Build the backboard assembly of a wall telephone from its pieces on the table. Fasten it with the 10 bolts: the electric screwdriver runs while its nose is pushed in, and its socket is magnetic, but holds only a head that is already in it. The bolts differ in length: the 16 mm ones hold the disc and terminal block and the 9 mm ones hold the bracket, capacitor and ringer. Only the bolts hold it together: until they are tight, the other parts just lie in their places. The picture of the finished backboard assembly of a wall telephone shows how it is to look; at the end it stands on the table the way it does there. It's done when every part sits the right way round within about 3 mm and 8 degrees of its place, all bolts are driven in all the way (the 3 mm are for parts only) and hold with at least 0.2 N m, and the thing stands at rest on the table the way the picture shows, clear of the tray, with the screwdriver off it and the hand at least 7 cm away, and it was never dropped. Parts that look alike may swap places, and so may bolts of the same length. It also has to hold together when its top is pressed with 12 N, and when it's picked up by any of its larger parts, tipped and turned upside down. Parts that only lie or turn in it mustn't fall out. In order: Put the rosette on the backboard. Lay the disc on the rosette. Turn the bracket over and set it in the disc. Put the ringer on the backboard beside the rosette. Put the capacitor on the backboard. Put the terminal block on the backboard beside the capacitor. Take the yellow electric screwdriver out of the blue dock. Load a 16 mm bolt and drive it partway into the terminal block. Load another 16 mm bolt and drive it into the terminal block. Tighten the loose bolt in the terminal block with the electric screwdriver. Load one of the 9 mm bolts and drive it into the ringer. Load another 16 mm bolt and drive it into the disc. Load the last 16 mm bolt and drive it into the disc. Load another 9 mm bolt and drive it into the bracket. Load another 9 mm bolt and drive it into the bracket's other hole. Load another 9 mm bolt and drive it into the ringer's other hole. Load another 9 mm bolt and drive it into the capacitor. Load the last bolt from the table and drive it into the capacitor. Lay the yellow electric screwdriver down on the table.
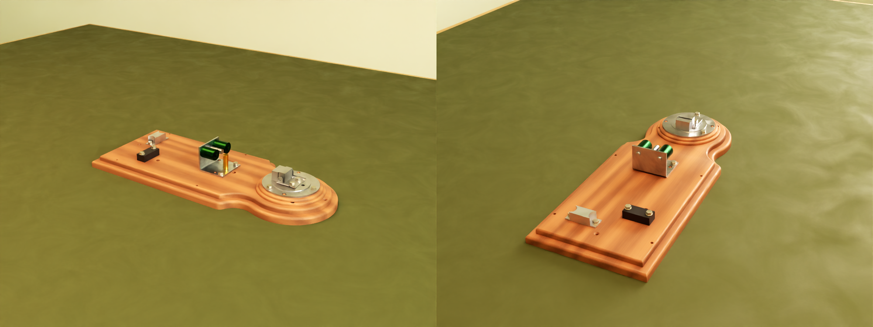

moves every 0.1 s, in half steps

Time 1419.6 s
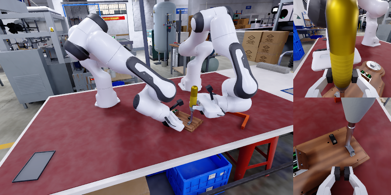C526 R539622420578559522527500404008e432508427 L552596420400495499499499600034e589498482

hold
R502500504
R503500510e494508494
R505500514502500498500 L500504500
R503502514
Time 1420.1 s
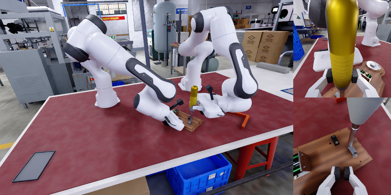C526 R540622422578558522527500404008e431510426 L552596420400495499499499600034e589498482

R505502512
R504504508500500498500
R502506504 L498504500
R500506502
hold
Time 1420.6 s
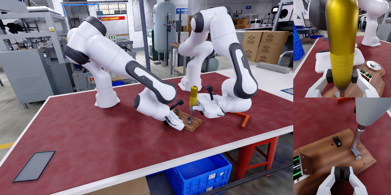C526 R540623423579557522527500404008e431512425 L552596420400496499499499600034e589498481

R500502500 L500504500
R500502500
hold
R500502500
R500502500
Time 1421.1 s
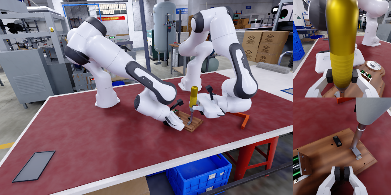C526 R540623423579557522527500404008e431512425 L552597420400495499499499600034e589498481

R500502500 L500504500
hold
R500504500 L500504500
L500504500
hold
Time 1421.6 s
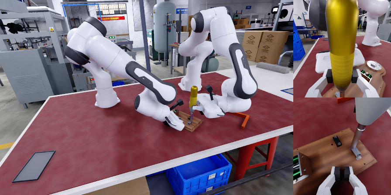C526 R540623423579557522527500404008e431512425 L552597420400496498498500600034e589498481

hold
hold
hold
hold
hold
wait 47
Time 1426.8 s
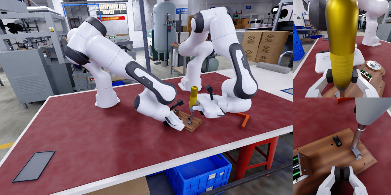C526 R540623423579557522527500404008e431512425 L552597420400495499499499600034e589498481

hold
hold
hold
hold
hold
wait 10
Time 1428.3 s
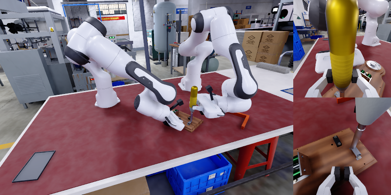C526 R540623423579557522527500404008e431512425 L552597420400495499499499600034e589498481

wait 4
L500500500
L500496500
L498490500
L498484500
L500474500
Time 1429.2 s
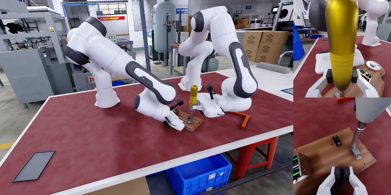C526 R540623423579557522527500404008e431512425 L552596420400496499499499600034e589497482

L500470498
L500482500
L498490502
hold
hold
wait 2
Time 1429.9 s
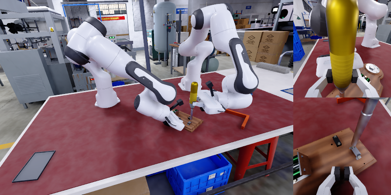C526 R540623423579557522527500404008e431512425 L552591420400496499499499600034e589494484

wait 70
R498502500
R492496498
R482488497500500500532
R466472498
R446462501
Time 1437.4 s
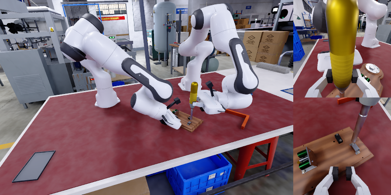C526 R535619423579557522527500404022e428508427 L552591420400496499499499600034e589494484

R424458508
R411460515
R409462517
R413462517
R409460517
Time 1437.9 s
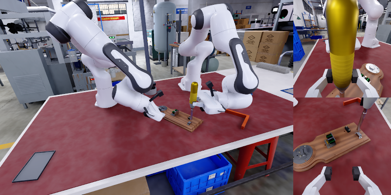C526 R512609426579558521526500404040e414491438 L552591420400496499499499600034e589494484

R407460519
R411462519e471432590
R421468519
R443480513
R467488510502498500500
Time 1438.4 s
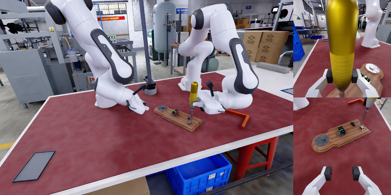C526 R493601430579558521526500404040e408474459 L552591420400496499499499600034e589494484

R484494505
hold
hold
hold
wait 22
L500490500
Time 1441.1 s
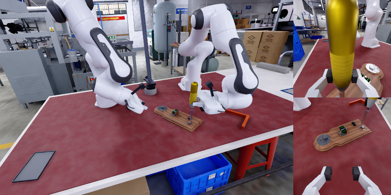C526 R492600431579557522527500404040e409473462 L552591420400496499499499600034e589494484

L502478500
L508462504500500496500
L519454509499500490500
L537458522499500480500
L556472535500502470500
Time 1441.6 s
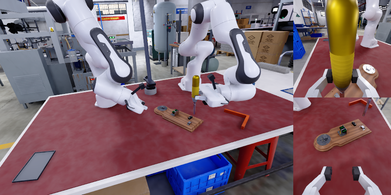C526 R492600431579557522527500404040e409473462 L556583423400503499499499600034e590485492

L575490546500502462500
L583506551500502458500
L585516551500500458500
L581516547502500458500
L583520549501502456500
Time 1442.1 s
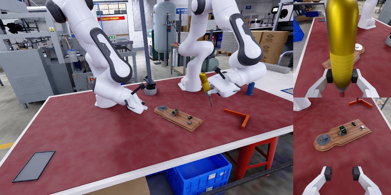C526 R492600431579557522527500404040e409473462 L574583434406534498498500600034e594474509

L587524553501502454500
L589528555499500454500
L589530553499500454500
L589536553501502452500
L589540553501502452500
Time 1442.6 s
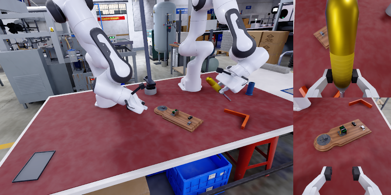C526 R492600431579557522527500404040e409473462 L597590448427568498498500600034e598468523

L589544553501500454500
L591546553501500454500
L589550553501500452500
L587552553501500452500
L585554553501500454500
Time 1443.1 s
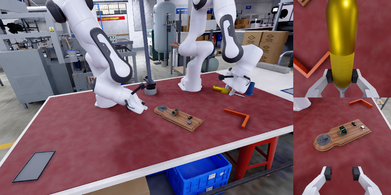C526 R492600431579557522527500404040e409473462 L620603462461592499499500600034e600467528

L585556553501500456500
L575556546502500462500e488520437
L558554535500500470500
L537552522501500478500
L521550515501500488500
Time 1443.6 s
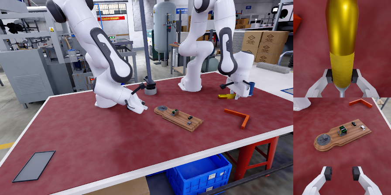C526 R492600431579558522527500404040e409473462 L639617473492600499499501600034e598472513

L510542505
L504532504
L502522500
L500514502
L500508500
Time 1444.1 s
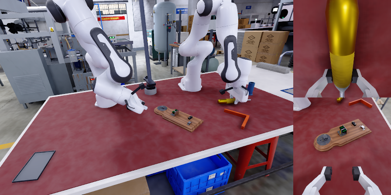C526 R492600431579558522527500404040e409473462 L640626474496600500499500600034e600478503

L500504500
hold
L500500502
hold
hold
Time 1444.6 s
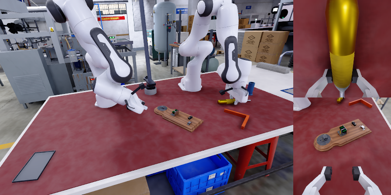C526 R492600431579557522527500404040e409473462 L640627474496600499499501600034e600478502

hold
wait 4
L500502500502500500527
hold
hold
hold
